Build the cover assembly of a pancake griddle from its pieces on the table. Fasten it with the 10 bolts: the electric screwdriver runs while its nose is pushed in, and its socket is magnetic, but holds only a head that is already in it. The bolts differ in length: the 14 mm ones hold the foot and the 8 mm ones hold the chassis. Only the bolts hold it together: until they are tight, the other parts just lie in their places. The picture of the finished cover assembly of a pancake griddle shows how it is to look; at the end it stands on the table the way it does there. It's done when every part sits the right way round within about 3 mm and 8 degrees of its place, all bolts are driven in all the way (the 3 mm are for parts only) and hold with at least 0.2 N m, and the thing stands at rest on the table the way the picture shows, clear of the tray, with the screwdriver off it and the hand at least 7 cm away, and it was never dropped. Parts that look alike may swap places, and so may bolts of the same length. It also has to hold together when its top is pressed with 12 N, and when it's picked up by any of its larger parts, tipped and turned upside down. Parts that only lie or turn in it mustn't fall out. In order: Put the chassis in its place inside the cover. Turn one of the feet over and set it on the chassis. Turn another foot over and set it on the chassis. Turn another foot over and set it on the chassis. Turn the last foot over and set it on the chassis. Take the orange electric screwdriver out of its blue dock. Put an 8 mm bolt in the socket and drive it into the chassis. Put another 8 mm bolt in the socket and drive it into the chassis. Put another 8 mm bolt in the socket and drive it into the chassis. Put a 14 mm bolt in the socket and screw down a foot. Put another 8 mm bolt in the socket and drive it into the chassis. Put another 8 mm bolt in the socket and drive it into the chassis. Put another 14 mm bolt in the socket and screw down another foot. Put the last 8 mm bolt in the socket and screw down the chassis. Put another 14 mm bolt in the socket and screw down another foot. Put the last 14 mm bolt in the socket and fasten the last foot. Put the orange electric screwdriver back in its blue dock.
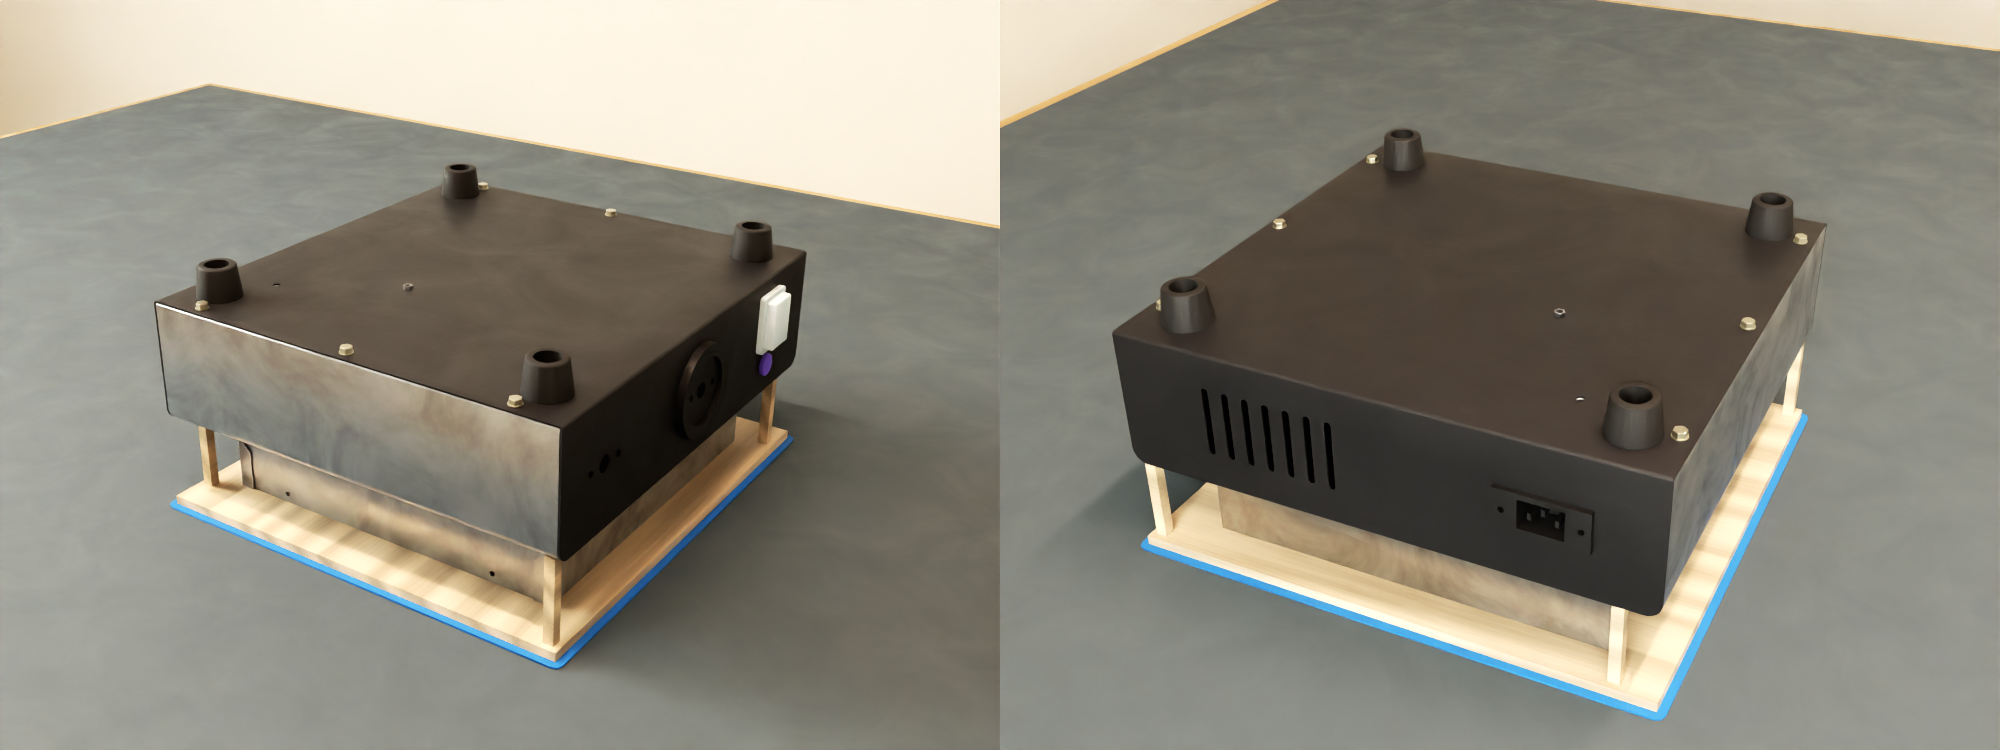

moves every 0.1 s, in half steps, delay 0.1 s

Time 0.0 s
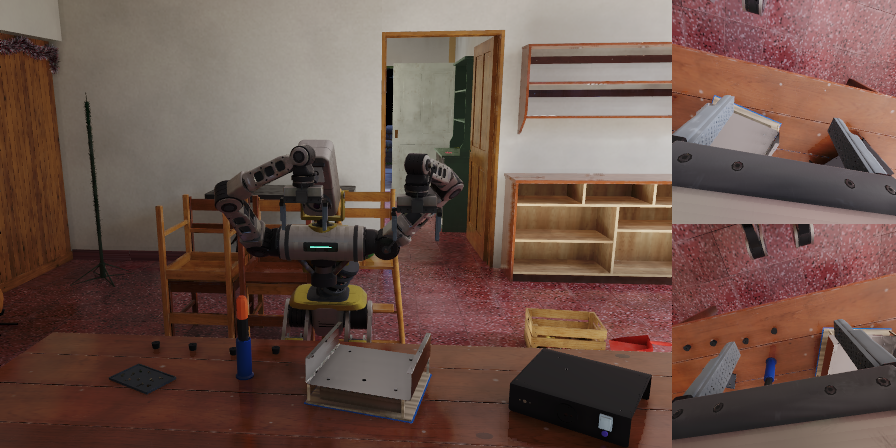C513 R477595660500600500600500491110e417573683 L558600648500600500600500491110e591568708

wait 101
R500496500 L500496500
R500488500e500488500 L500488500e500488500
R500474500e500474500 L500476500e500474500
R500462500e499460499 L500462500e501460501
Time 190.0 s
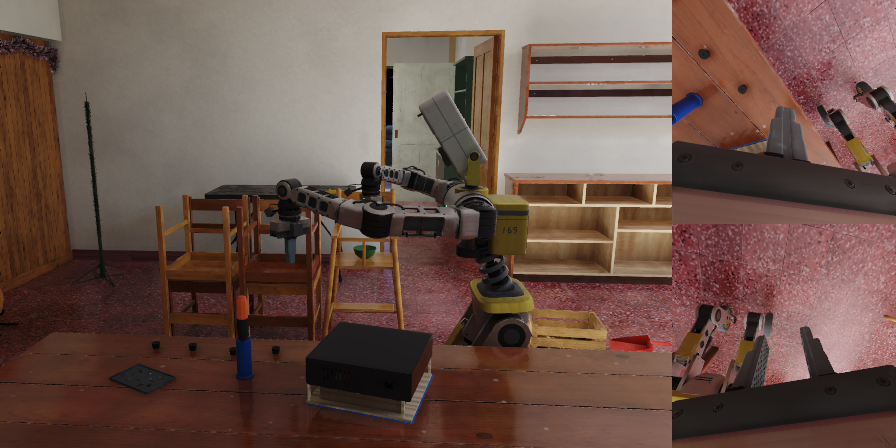C513 R530617759500600500467500594038e574578814 L466619656500600500579500562000e527580621

R493502496 L500502492 B530500500
B536500501
L499502499 B542500501
R499500499500498500500 B548500501
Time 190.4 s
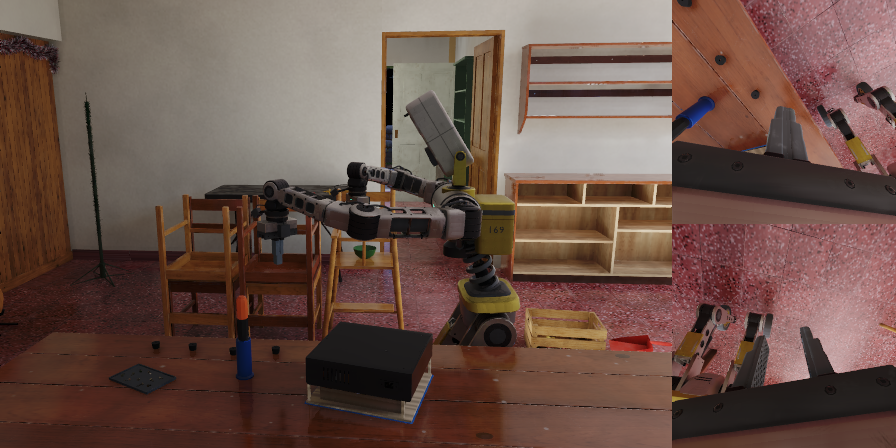C513 R517617758500600500465500594038e559578814 L455619653500600500577500563000e516580619

B554500501
B559500501
L500502500500498500500 B563500501
L500500500 B566500501
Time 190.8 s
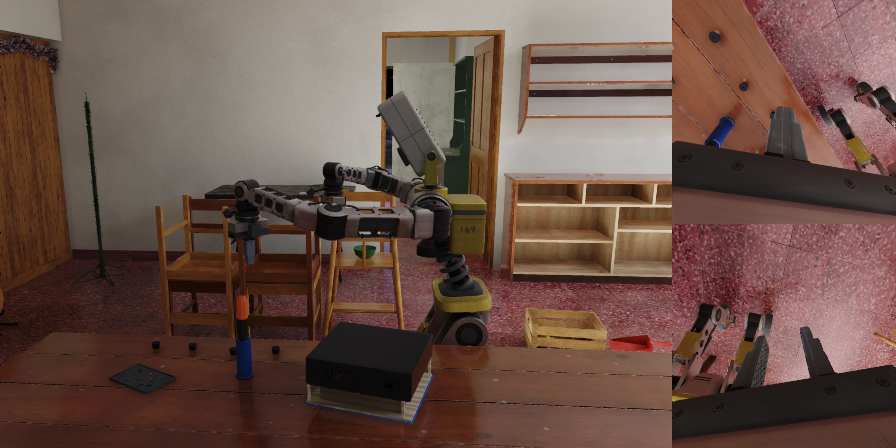C513 R494617759500600500464500593038e536578815 L433619654500600500577500564000e494580620

B569500501
L499500499 B571500502
B572500502
B573500502
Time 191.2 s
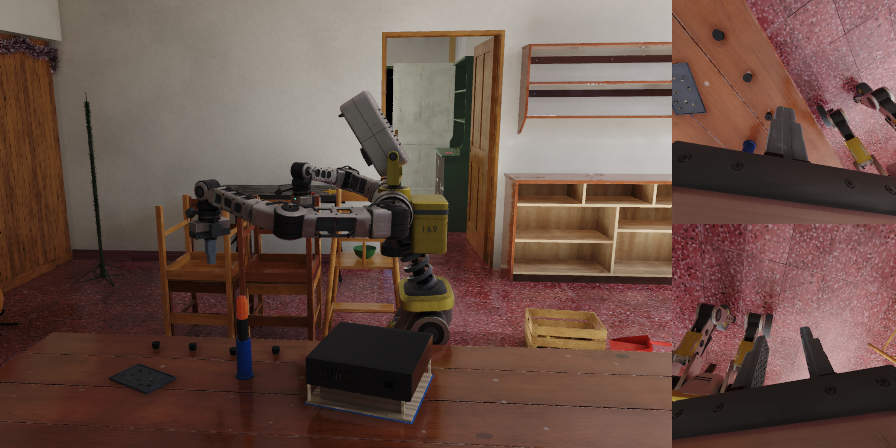C513 R464617761500600500464500593038e507578817 L403619656500600500576500565000e465580622

B573500501
B571500501
B569500501
B567500501
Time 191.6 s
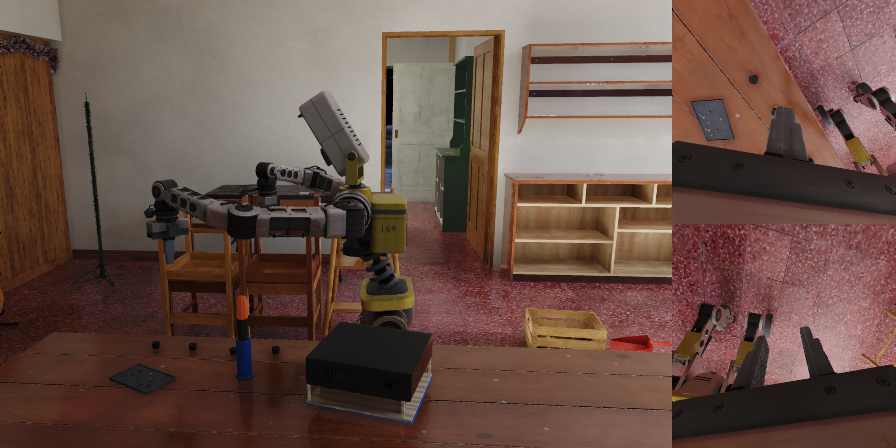C513 R433617763500600500463500593038e475578819 L372619657500600500576500565000e434580623

B564501501
B560501501
B555500502
B549500501
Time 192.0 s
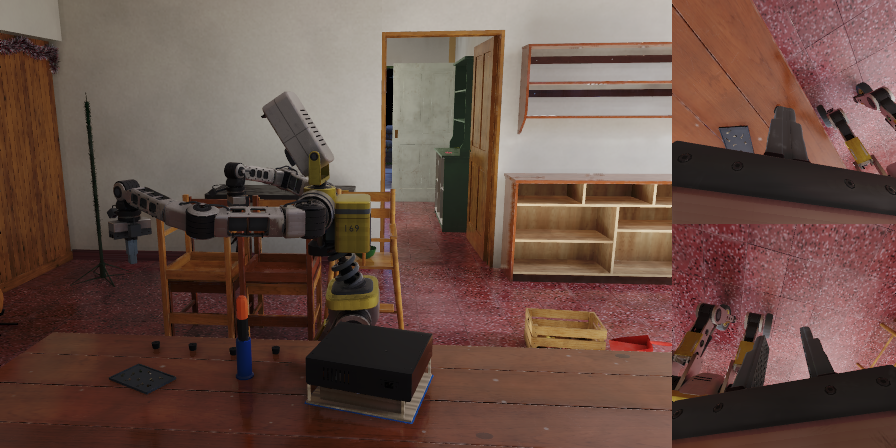C513 R405617764500600500463500593038e447578820 L345619658500600500576500565000e407580624

B543500501
L501498501 B537500501
B531500501
R501500501 B523500500
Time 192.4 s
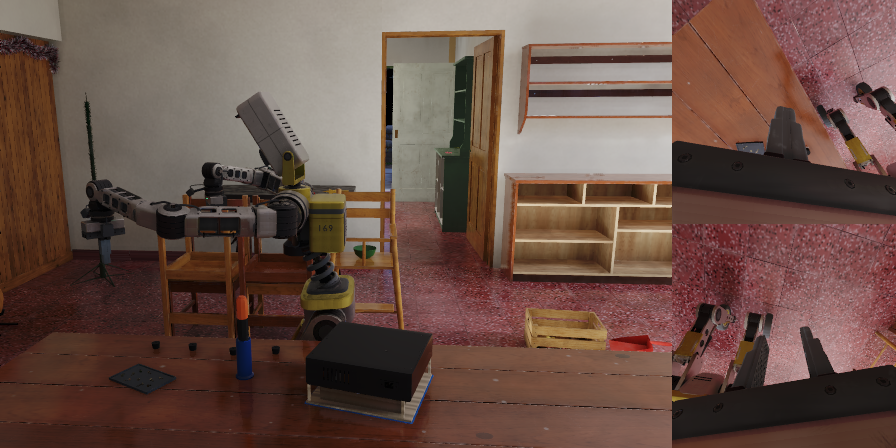C513 R386617764500600500463500593038e427578821 L326619659500600500576500565000e388580625

L501500501 B516500500
B508500500
B503500502
R500498497 L503500494 B500500507
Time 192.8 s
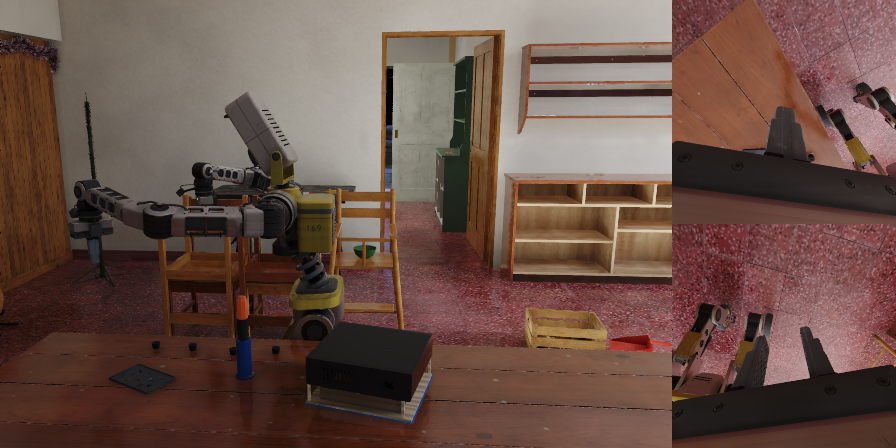C513 R378617765500600500463500593038e420578822 L318619659500600500576500565000e381580626

R494498491500498500500 L506498483500498500500 B499500514
R489500483500496500500 L509500472500496500500 B499500523
R486500477500494500500 L511500466500494500500 B499500531
R486500477500492500500 L513500465500492500500 B499500538
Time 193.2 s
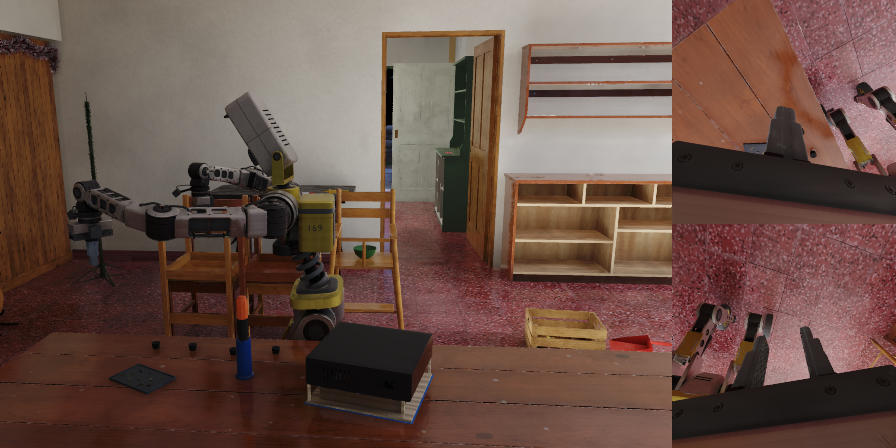C513 R375617760500600500458500591038e414578818 L322619651500600500572500569000e385581620

R487500479500492500500 L513500465500492500500 B498500544
R489500477500494500500 L516500468501494499500 B498500551
R492500477500494500500e485490484 L516500470501494499500 B498500557
R492500477500494500500 L517500472500494500500 B497499563
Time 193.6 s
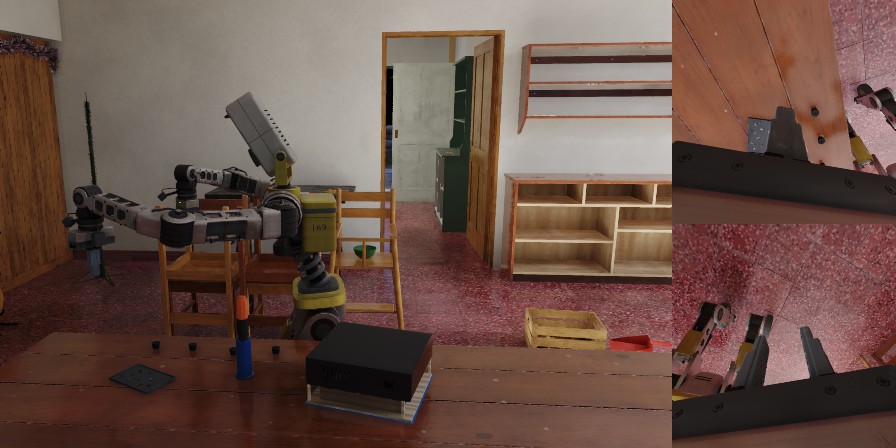C513 R367617742500600500442500582038e396577806 L334619625500600500558500581000e401581603

R493500479500494500500 L517500475500494500500 B497499567
R496500482500494500500 L518500479500496500500 B497500572
R497500483 L516500482500496500500 B497500576
R500500483499496501500 L516500482500496500500 B496500580
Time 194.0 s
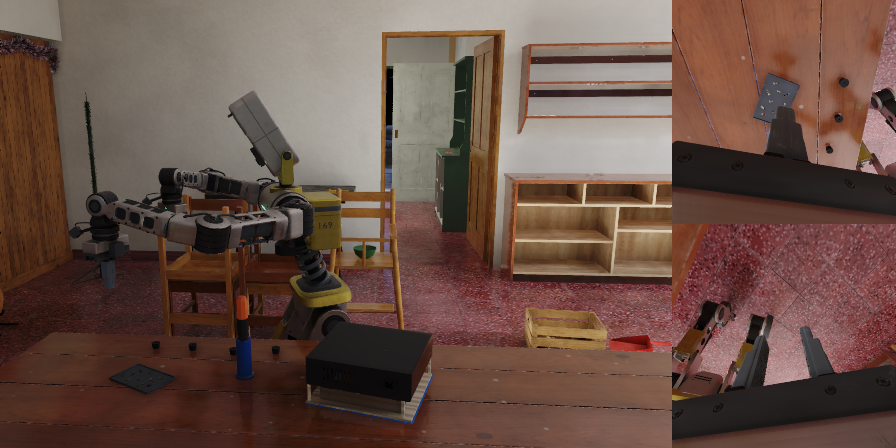C513 R361617717501600500424500565038e375576786 L357619596499600500537500593000e427582588

R501500487 L516500487500496500500 B496500582
R501500490500498500500 L513500490 B497500583
R500500492500498500500 L509500494 B497500584
R499500496 L506500497500498500500 B496499585
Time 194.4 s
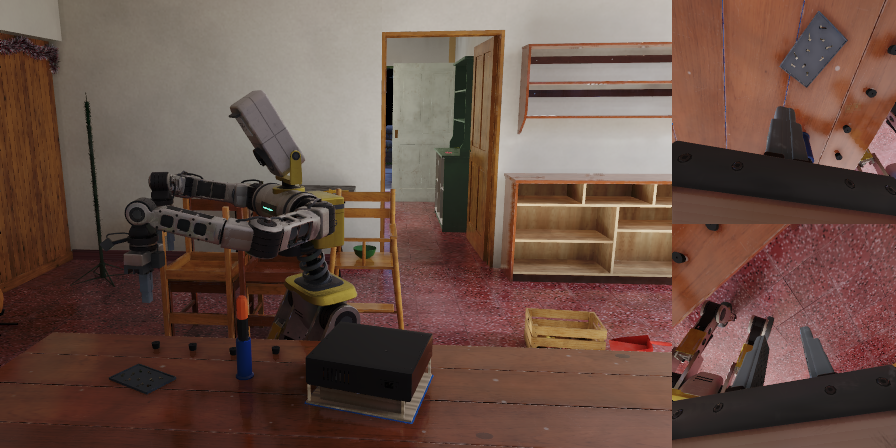C513 R362617692500600500411500546038e359576759 L387619573499600500514500599000e461582580

R500498497 L504500499 B496499584
B496500583
R499500501 L497500500 B497500581
R499500504 L494500500501502499500 B497500579
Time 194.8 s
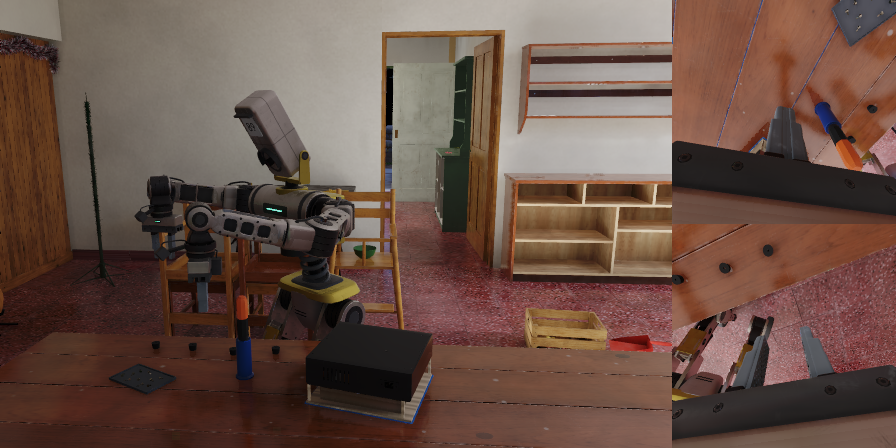C513 R370617665500600500402500521038e350576729 L424619556499600500488500599000e494582583

R497500508500502500500 L489498503 B497500575
R496500510 L484498504499502499500 B497500571
R494500511500504500500 L483500503499504499500 B497500566
R490500513500504500500 L479500501500504500500 B497500561
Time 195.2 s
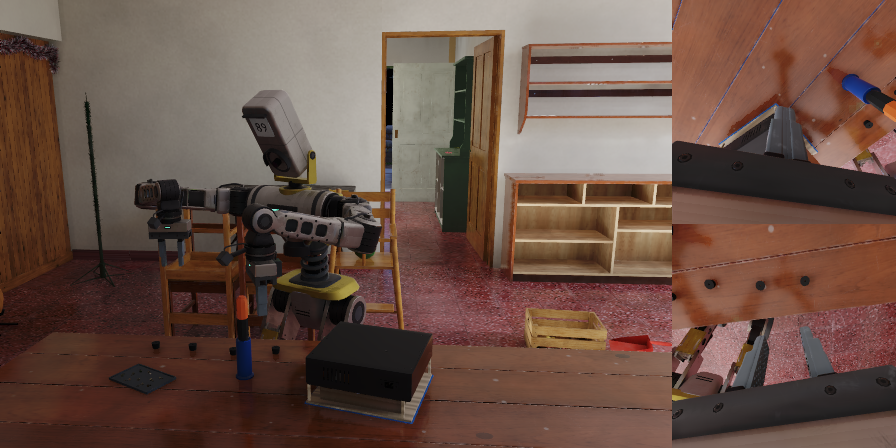C513 R382617644500600500400500499038e347576703 L459619550500600500467500594000e519582591

R489500514500504500500 L476500501500504500500 B497500556
R487500515500504500500 L473500501500504500500 B498499550
R486500517500506500500 L469500500500506500500 B498500543
R483502517500506500500 L466500497500506500500 B499500535
